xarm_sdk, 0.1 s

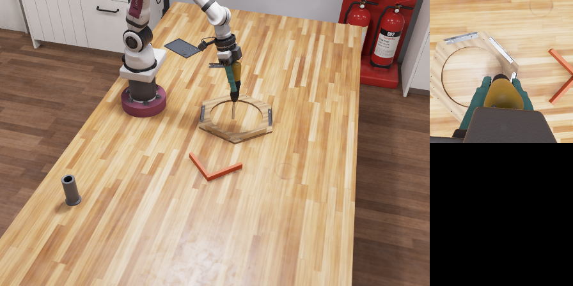R 367 -67 204, 28 -6 -96, -15 -99 2, 30. Camera 603 -1361 1107, -17 73 -66, 97 25 2
arm.set_servo_cartesian([366.6, -66.7, 203.6, 178.7, -16.5, -8.3])
arm.set_gripper_position(324)

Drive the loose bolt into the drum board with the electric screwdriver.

arm.set_servo_cartesian([405.3, -23.9, 198.4, 179.6, -16.8, 0.1])
arm.set_gripper_position(1)
